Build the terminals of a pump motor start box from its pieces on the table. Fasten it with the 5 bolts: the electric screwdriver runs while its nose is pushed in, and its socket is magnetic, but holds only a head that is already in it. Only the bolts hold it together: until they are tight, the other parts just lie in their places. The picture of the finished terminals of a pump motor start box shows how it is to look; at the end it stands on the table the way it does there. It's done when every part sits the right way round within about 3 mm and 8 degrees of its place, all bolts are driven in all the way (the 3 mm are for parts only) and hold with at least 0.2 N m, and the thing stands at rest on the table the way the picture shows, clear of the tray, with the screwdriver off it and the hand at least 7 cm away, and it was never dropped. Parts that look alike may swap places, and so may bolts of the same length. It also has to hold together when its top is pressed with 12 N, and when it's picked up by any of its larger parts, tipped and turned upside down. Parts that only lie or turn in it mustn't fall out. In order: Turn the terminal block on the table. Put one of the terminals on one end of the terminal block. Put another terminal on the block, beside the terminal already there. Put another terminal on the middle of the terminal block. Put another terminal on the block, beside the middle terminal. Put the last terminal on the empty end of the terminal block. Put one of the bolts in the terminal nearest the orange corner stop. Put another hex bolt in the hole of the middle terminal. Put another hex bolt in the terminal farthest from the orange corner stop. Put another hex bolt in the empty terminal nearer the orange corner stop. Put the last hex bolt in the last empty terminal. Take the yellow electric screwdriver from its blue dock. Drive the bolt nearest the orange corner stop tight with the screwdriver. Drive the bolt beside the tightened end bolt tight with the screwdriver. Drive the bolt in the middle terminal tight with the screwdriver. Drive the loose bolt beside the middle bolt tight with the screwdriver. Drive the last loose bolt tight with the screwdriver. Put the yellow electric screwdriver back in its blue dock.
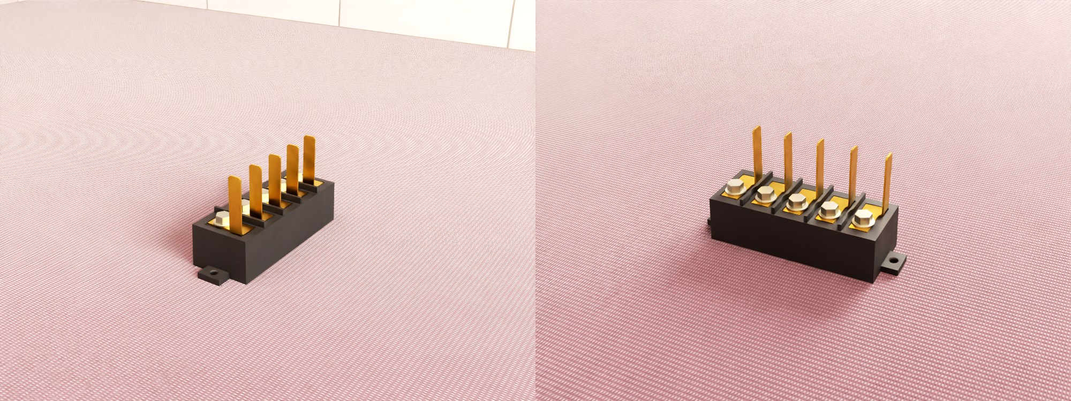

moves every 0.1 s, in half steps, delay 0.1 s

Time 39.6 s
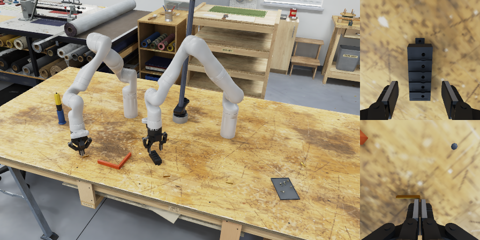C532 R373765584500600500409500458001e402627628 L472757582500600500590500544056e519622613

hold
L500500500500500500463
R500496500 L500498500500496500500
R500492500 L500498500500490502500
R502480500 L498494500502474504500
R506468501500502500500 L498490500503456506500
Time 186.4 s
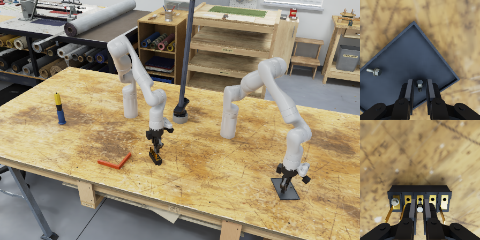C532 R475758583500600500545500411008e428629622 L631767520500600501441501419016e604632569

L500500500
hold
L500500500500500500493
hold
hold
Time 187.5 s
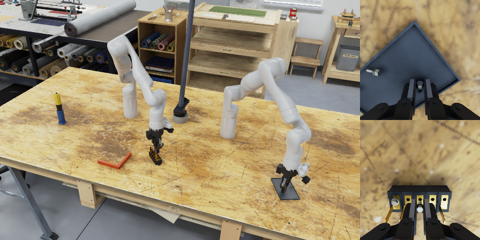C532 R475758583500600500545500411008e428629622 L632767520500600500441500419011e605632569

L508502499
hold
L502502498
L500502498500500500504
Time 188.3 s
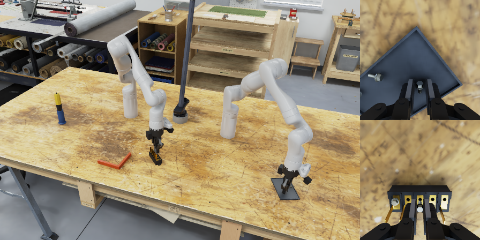C532 R475758583500600500545500411008e428629622 L632768520500600500441501419015e605632569

L500494500
L500488502
L496482504
L491480505
L487482509
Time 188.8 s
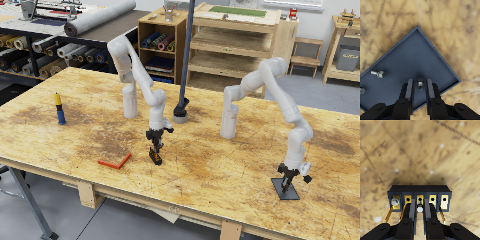C532 R475758583500600500545500411008e428629622 L632765521500600500441500419015e604630571

L487490511
L491496507
L496498502
hold
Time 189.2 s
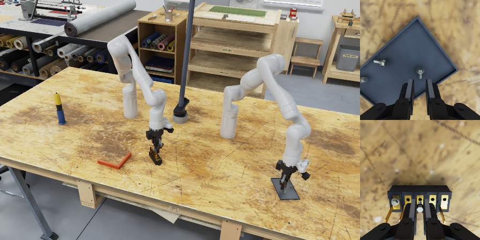C532 R475758583500600500545500411008e428629622 L630763522500600500441500419015e603628572

L500500500500500500496
hold
L498500500
hold
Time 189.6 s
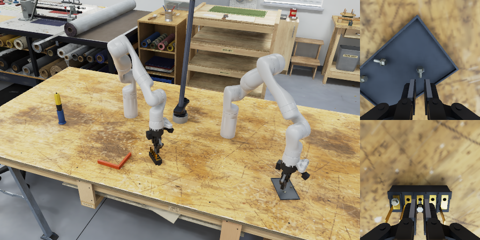C532 R475758583500600500545500411008e428629622 L630763522501600500441501419011e603628572

hold
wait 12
R502502500 L500502500
L500506500
R500504500 L500512500500498500500
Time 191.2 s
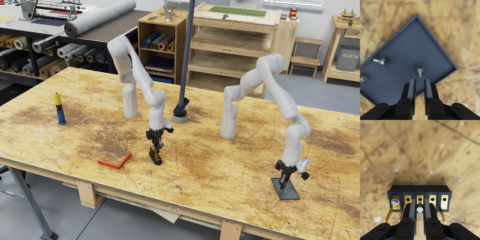C532 R475758583500600500545500411008e428629622 L630763522501600500441500419011e603628572

R500506500 L502518500
R500508500 L502518500
R500508500 L500518502
R500506500 L498512500
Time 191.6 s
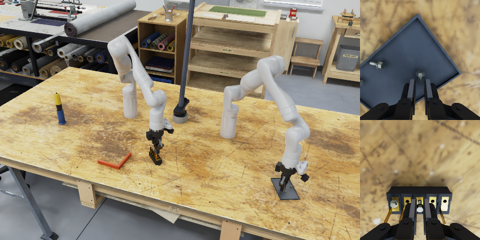C532 R475759582500600500545500411008e428629622 L630767522500600500441501419011e604630570

R500504502500500500506 L500508500
L500502498
R500500500
hold
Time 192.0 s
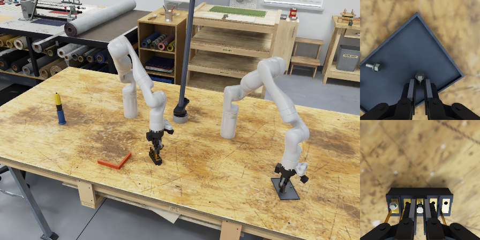C532 R475760583500600500545500411008e428630621 L630768522500600500441500419011e604631570

L500500500500500500489
hold
hold
hold
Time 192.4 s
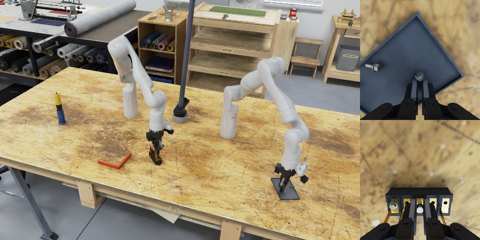C532 R475760583500600500545500411008e428630621 L630768522500600500441500419004e604631569

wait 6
R500502500
R500504500
R500506500
R500508500
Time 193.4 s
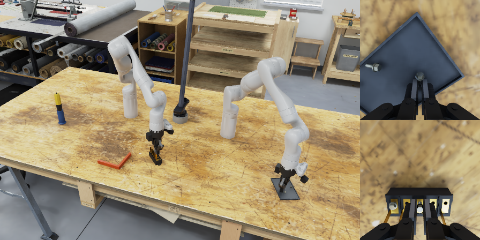C532 R475760583500600500545500411008e428630621 L630768522500600500441500419004e604631569

hold
R500504500500500500514
R502500500500500500505
hold
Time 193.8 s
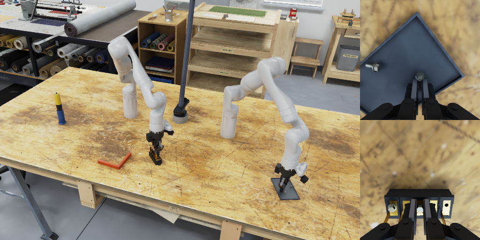C532 R475761582500600500545500411008e429630621 L630768522500600500441500419004e604631570

hold
R500500500
L500498500
R500496500 L500494500
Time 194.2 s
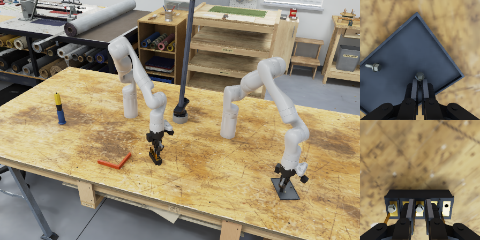C532 R475761583500600500545500411013e429631621 L630768522500600500441500419004e604631570

R500486500 L500484500
R500476498 L498472502
R500466498 L485464505500508502500
R498458500 L469462509501518506500
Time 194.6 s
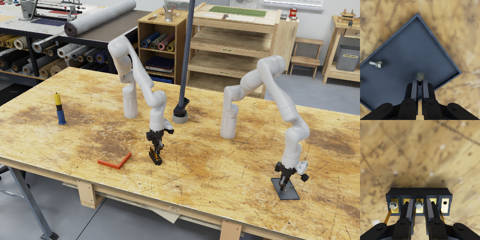C532 R475758582500600500545500411013e428628623 L629764522500600500441500419004e603628572

R500454498500510498500 L448468519503532508500
R500460498500524496500 L427476527503544510500
R502468498499542494500 L410484531501554514500e505474533
R502474496499560492505 L402486534500556516500
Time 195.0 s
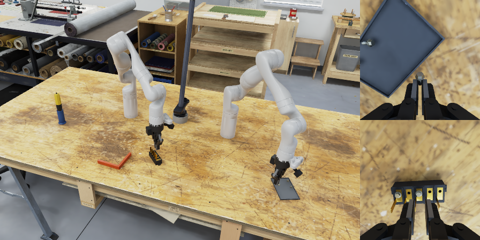C532 R475749582502600499534499406013e426623628 L617758527494600502422497438004e602622578

R502482498501570490500 L406486534498556516500
R502484496501572488500 L408488535498554516500
R503484494501572486497 L410486535496554516500
R503484494503572486500 L408484535494554517500
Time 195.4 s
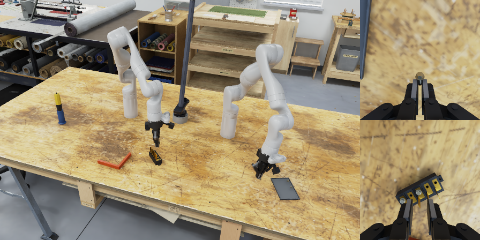C532 R476745581509600497484498401018e427619633 L597755534485599505404487474004e602618584

R504484496505574486500 L406486534494554517500
R506482497508574485500 L406488533494552517500
R504484496508574485500 L404488534492554519500
R502486496510574483500 L406486534490554521500
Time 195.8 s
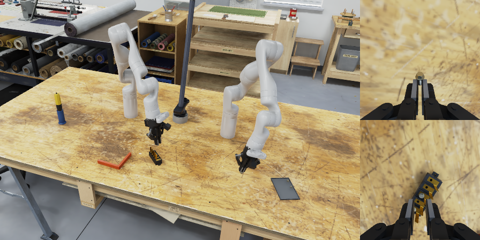C532 R477741580517598494435507425015e427615638 L577752542476597509404475514004e603616587

R504484496512576483500 L406486534488554521500
R503484494514576481500 L406486536486554521500
R504484496516574482500 L406486536484554520500
R502482496518574482500 L406484536484554522500e521510496
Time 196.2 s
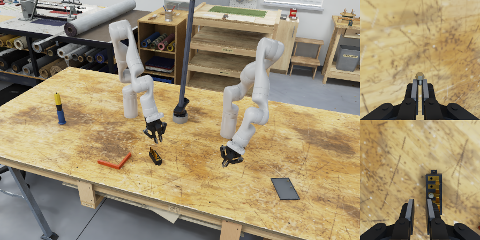C532 R478738580526596492407522472015e427613642 L556749549466593512423466553004e605616588

R502482498518574480500 L404484536484554522500
R502484498520574480500 L406486536482552522500
R502484496522574480500 L404486536479552524500
R503484494524572478500 L402482534479552526500
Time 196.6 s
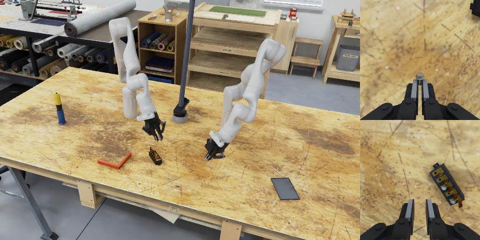C532 R478734579534593488411536529015e427610645 L536746557457589515456465583004e607618585

R502484496524572478500 L402482534477550524500
R502482496526572479500 L404486536475548524500
R504482496529570477500 L404488538475548526500
R504484496531570477500 L406486536475548526500
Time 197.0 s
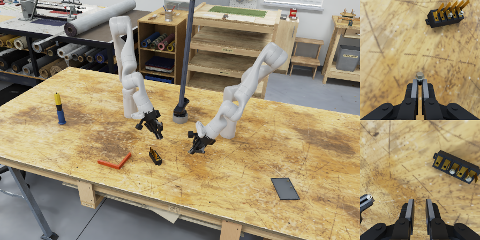C532 R479731578542590485446537576015e427609648 L515743565448584518495477597004e607624578

R504484496531568477500 L410486531475544524500
R506482497533566475500 L423488526478536522500
R504486496533566475500 L442490518482526516500
R505490494533560477500 L465494510489516511500
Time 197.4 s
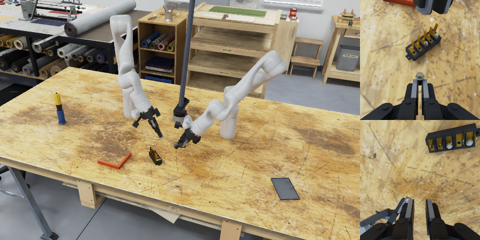C532 R479727577549585483497521598015e427608650 L498740571441578520527496596004e605630571

R511498495528550479500 L481498504
R515510493520534486500 L494500501500502502500
R521522494513520491500
R523528494
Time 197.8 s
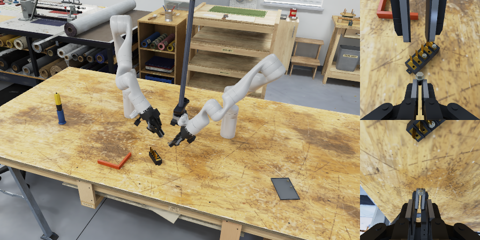C532 R482728576554582481531502595015e428609647 L494739572439577521533500595004e604631570

R519530494
R515522495
R508510497
R502504498
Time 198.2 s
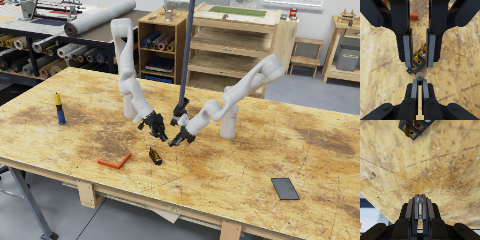C532 R485733575555582481532500595015e429612643 L494739572439577521533500595004e604631570

hold
hold
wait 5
R502502500
R504508498500500498500
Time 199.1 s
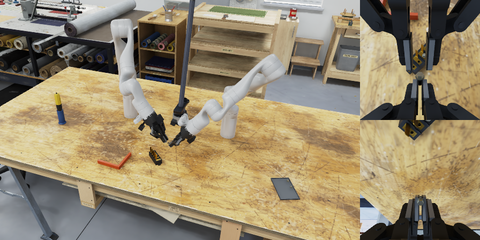C532 R486734575555581481532500595015e429612643 L494739572439577521532500595004e604631570

R508514499
R508514499
R506508499
hold
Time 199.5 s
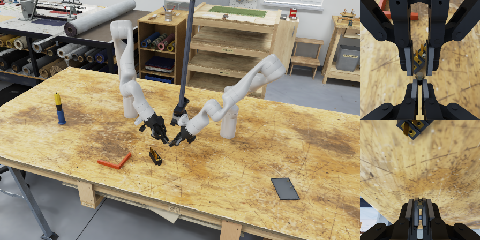C532 R487736574555581481532500595015e429613641 L494739572439577521532500595004e604631570

hold
R502500500
R502500500500500500495
hold
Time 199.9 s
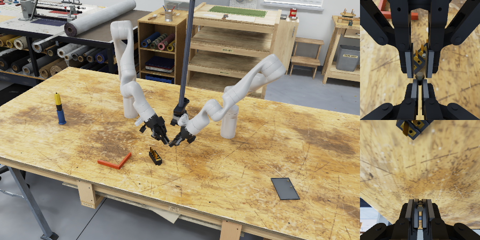C532 R487736574555581481532500595015e429613641 L494739572439577521532500595004e604631570

hold
hold
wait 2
R502502500
R502504500
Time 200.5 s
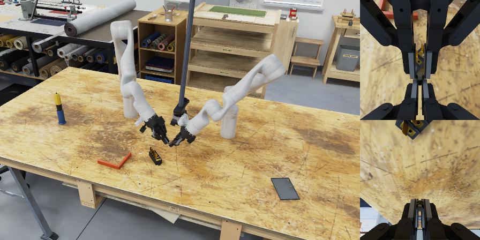C532 R487736574555581481532500595010e429613641 L494739572439577521532500595004e604631570

R502504500
hold
R500502500502500500490
hold
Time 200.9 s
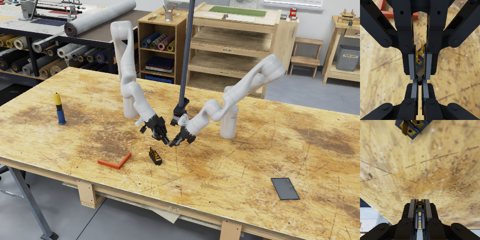C532 R488737574555581482532499595010e429614640 L494740572440577521532500595004e604631570

R502500500500500500500
R502500500
hold
hold
hold
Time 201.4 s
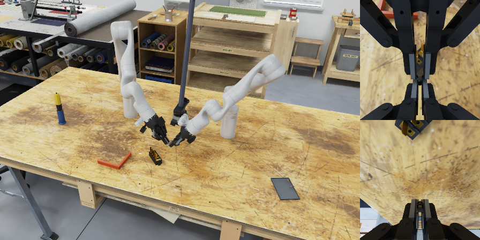C532 R488737574555581481532500595008e429614640 L494740572440577521532500595004e604631570

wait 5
L500500500500500500514
L500500500500500500505
hold
L500500500
hold
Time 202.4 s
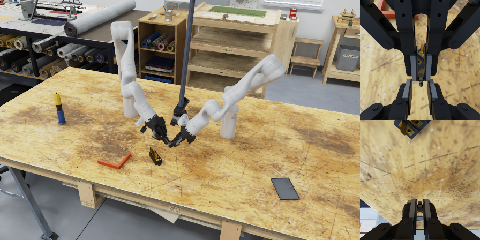C532 R488737574556581482532499595008e429614640 L494739572440577521533500595010e604631570

hold
hold
L504496498
L508490497
L517480492
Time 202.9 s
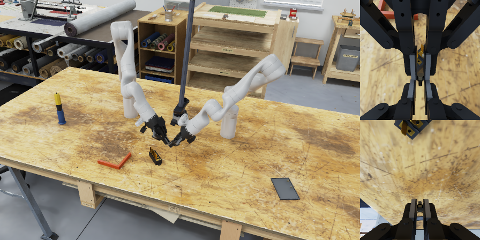C532 R488737574555581482532499595008e429614640 L495739572440577521532500595011e605630570

R498500500496494502500 L525472491
R498502500491486505500 L537466488500498498500
R496504500485474510500 L550472487502496496500
R496506500476458516500 L566484485505490492500
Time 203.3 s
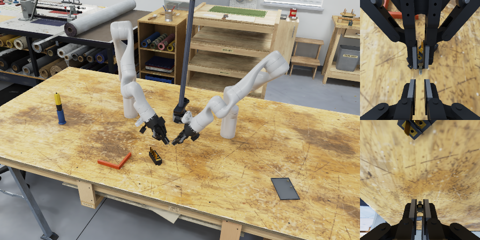C532 R487737574555582482525504597008e429614640 L501733570440578520531500595011e612626577

R496508500470444521500 L580502484509484487500
R494508499465438525500 L590514481512482483500
R494508499465434525500 L597522480512480481505
R494508499467432525500 L599524480510478481500
